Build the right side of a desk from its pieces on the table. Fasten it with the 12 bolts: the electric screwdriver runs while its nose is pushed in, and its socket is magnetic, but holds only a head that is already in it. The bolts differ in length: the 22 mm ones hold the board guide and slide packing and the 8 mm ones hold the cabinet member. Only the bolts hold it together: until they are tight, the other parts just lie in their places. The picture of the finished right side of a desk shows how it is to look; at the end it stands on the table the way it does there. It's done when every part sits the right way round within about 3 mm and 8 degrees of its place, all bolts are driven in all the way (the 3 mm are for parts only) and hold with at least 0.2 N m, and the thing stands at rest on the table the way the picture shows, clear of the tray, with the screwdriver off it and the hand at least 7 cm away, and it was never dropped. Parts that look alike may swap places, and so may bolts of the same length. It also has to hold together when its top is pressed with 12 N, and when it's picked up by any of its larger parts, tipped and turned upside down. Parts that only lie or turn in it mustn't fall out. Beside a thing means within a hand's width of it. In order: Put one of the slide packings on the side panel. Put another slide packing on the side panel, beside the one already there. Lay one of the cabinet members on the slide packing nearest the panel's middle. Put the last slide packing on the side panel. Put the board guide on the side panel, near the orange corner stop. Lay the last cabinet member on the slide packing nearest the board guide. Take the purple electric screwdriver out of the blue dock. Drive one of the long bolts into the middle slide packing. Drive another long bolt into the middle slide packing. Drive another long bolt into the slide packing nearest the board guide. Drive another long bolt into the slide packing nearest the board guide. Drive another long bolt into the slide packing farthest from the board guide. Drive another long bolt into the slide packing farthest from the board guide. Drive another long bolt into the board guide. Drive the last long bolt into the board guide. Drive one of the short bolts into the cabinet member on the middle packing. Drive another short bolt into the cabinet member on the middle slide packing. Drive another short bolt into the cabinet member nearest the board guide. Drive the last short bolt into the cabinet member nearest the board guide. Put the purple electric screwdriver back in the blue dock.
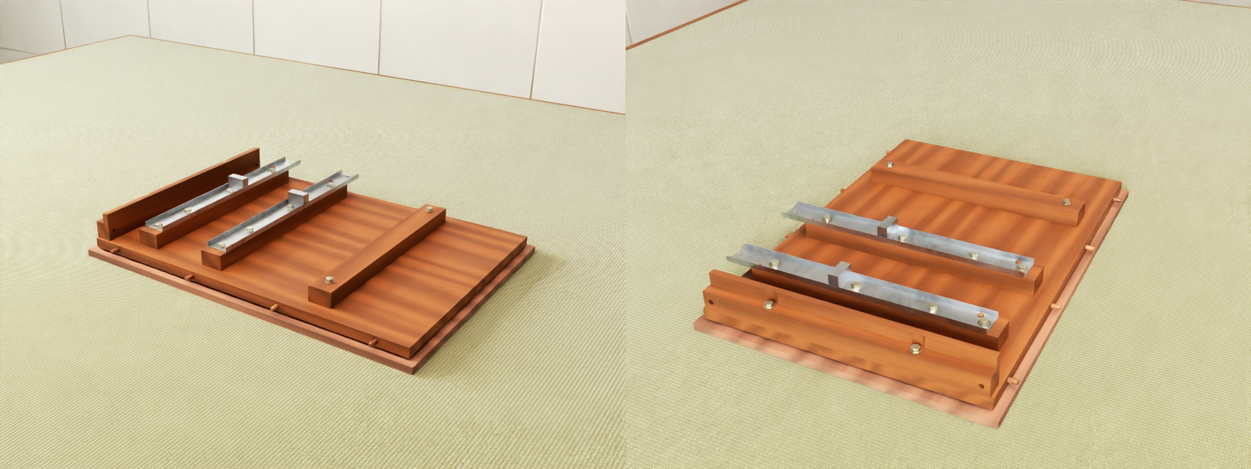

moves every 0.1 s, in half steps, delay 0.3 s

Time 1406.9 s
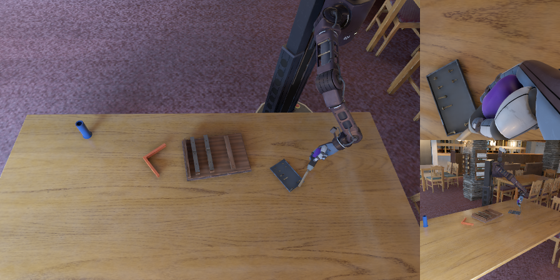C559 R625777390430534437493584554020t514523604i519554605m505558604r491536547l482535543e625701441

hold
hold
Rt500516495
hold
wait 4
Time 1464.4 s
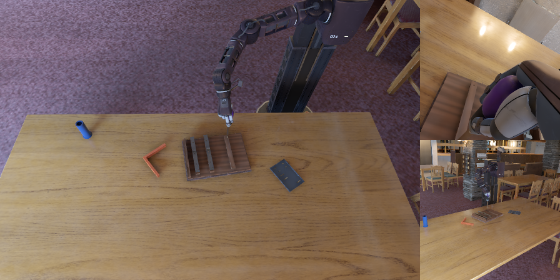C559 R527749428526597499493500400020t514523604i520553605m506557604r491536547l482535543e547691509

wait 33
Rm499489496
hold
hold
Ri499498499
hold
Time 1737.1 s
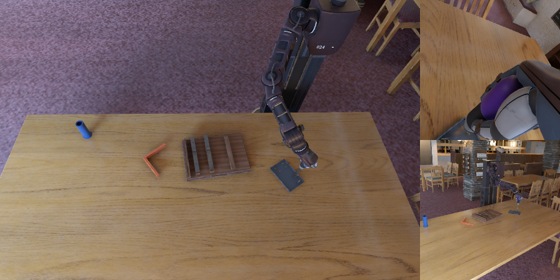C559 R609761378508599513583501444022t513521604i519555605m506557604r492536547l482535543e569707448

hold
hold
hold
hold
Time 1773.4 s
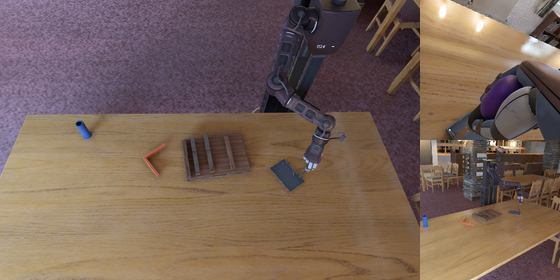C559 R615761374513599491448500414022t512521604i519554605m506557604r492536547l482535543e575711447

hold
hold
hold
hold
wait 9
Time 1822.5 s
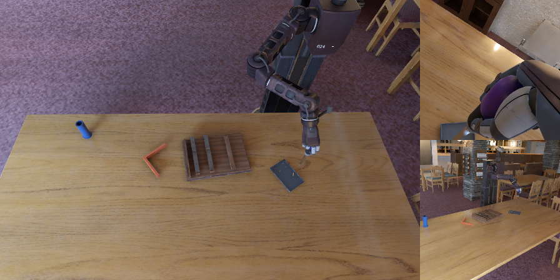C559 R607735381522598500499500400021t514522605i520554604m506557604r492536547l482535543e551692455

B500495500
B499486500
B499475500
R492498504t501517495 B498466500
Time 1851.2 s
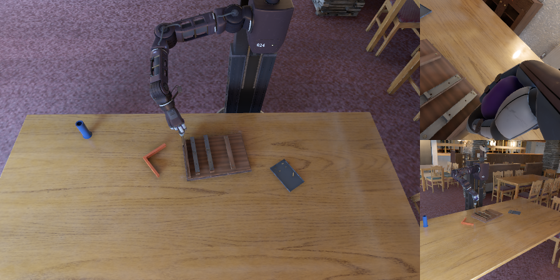C559 R471745413518598508543500410021t513522605i520553605m506557604r492536547l482535543e454688495

R508504504
R506502504
R504502502
R502502500
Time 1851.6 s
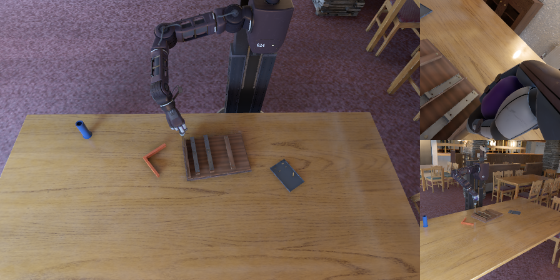C559 R472746413518598508543500410021t513522604i520553605m506557604r492536547l482535543e454688495

R502502500t501517495
R502502500
hold
R502500500
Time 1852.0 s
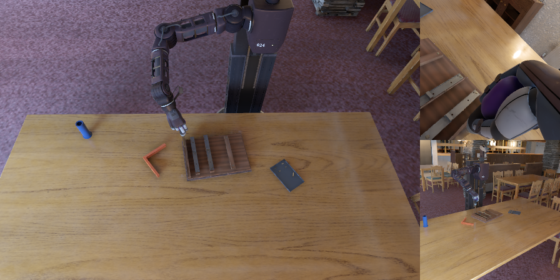C559 R472748413518598508543500410021t513522605i520553605m506557604r492536547l482535543e454688495

R502502500
R502502500
R502502500
R502502502
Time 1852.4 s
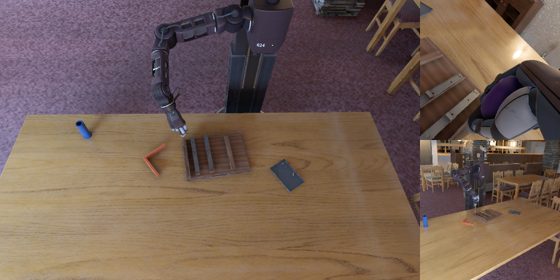C559 R472748413518598508543500410021t513522605i520553605m506557604r492536547l482535543e455688494

R502496502
Rm499489496
hold
Ri499495498
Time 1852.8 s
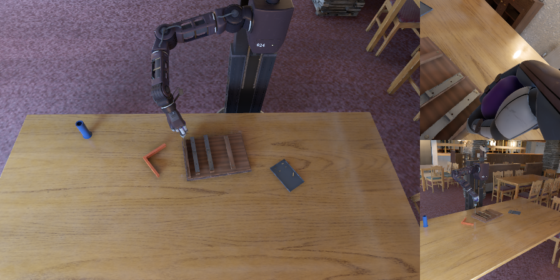C559 R472749413518598508543500410021t513522605i520553605m506557604r492536547l482535543e455689494

hold
hold
hold
hold
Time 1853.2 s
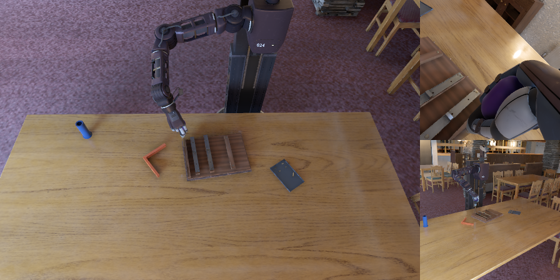C559 R472749413518598508543500410021t513522605i519553605m505557604r492536547l482535543e455689494

hold
hold
hold
hold
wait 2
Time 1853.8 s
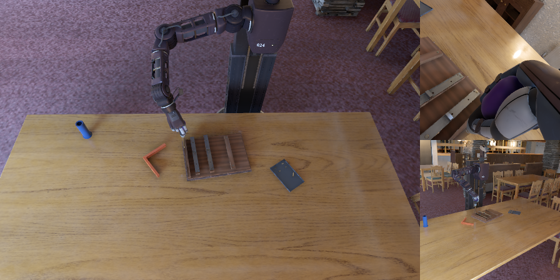C559 R472749413518598508543500410021t513522605i519554605m505557604r492536547l482535543e455689494

hold
hold
hold
hold
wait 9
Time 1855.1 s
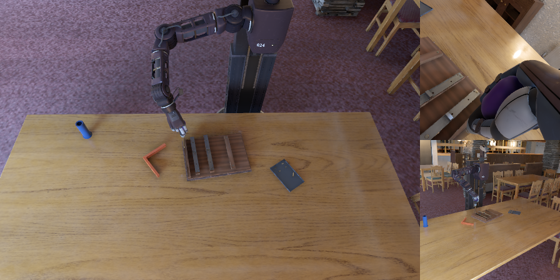C559 R472749413518598508543500410021t513522605i519554605m505557604r492536547l482535543e455689494

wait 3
R502496500
R504494498
R504496498
R504500500
hold
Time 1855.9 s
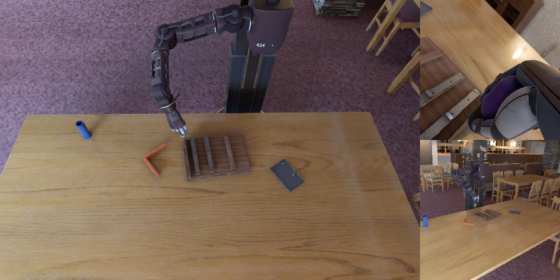C559 R472749413518598508543500410021t513522605i519554605m505557604r492536547l482535543e455689494

R504502502
R502504502
R502496500t500517495
R502496500
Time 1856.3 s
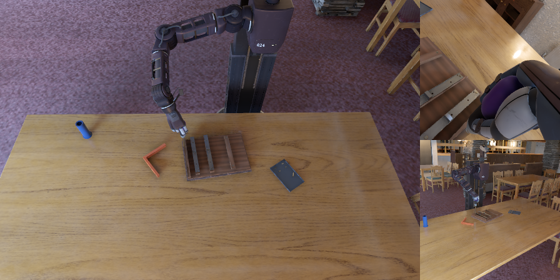C559 R473749412518598508543500410021t513522604i519553605m505557604r492536547l482535543e455689494

hold
hold
hold
hold
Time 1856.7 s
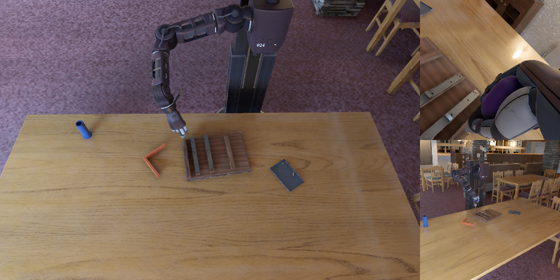C559 R473749412518598508543500410021t513522604i519553605m505557604r492536547l482535543e455689494

hold
hold
hold
hold
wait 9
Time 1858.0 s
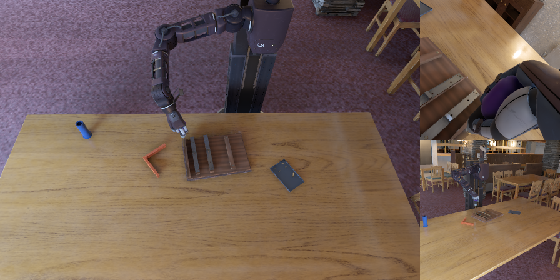C559 R473749412518598508543500410021t513522604i519553605m505557604r492536547l482535543e455689494

hold
hold
Rm500488495
hold
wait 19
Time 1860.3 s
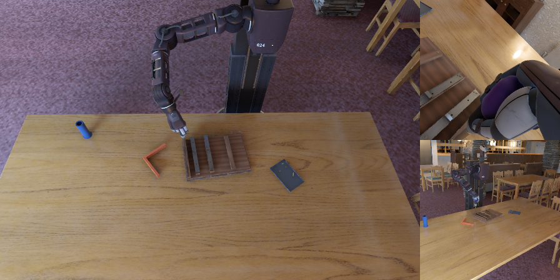C559 R473749412518598508543500410021t513522604i519553605m505557604r492536547l482535543e455689494

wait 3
Rm500489496
hold
R502496502
hold
R504496502
hold
R504498502
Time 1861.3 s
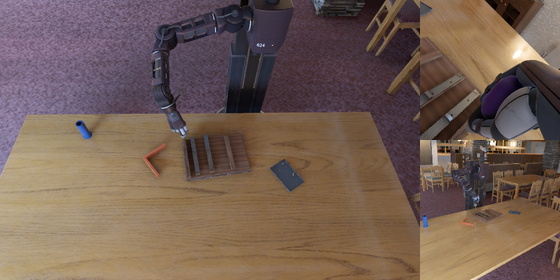C559 R473749412518598508543500410021t513522604i519553605m505557604r492536547l482535543e455689494

R502500502
R502504502
R502506502
R502496502
hold
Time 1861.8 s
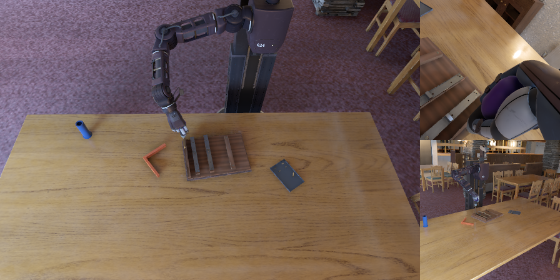C559 R473749413518598508543500410021t513522604i519553605m505557604r492536547l482535543e455689494

hold
hold
hold
hold
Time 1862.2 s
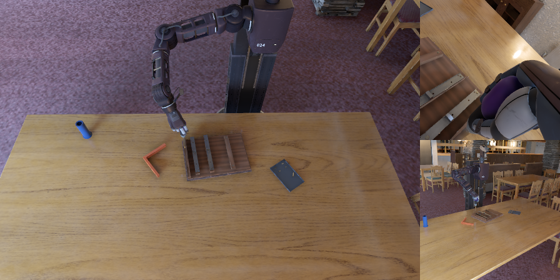C559 R473749413518598508543500410021t513522604i519553605m505557604r492536547l482535543e455689494

hold
hold
hold
hold
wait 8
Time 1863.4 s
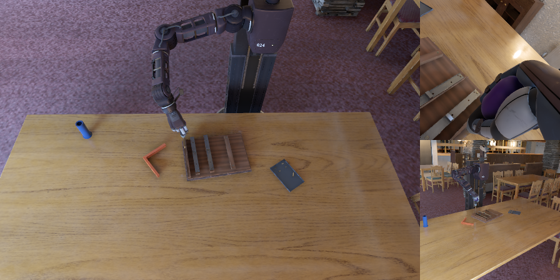C559 R473749413518598508543500410021t513522604i519553605m505557604r492536547l482535543e455689494

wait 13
Rm500488495
hold
hold
hold
Rt501517495
hold
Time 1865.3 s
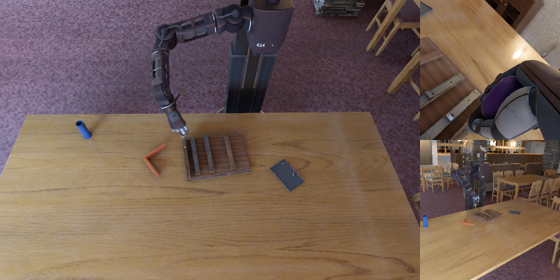C559 R473749413518598508543500410021t513522604i519553605m506557604r492536547l482535543e455689494

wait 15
Rt502517495
hold
hold
R500498500t501517495
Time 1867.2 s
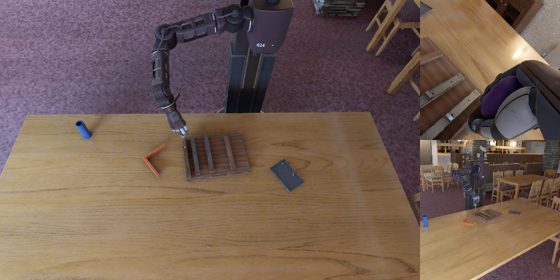C559 R473749413518598508543500410021t513522604i519553605m506557604r492536547l482535543e455689494

Rt500517495
hold
hold
R502498502
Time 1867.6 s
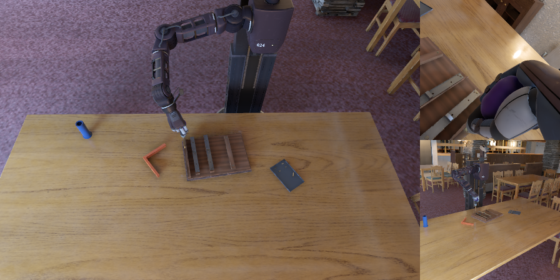C559 R473749412518598508543500410021t514521605i519553605m506557604r492536547l482535543e455689494

hold
R500498500
R500498500
R500498502
R502498502
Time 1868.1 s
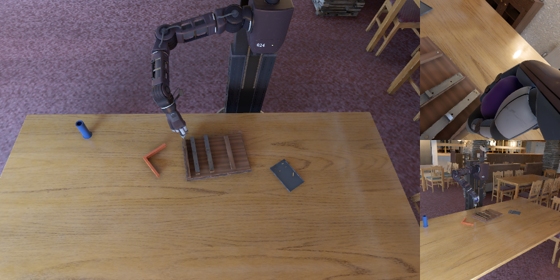C559 R472749412518598508543500410021t513521605i519553605m506557604r492536547l482535543e455689494

R502498500
R502498500
Ri499496499
R502498502
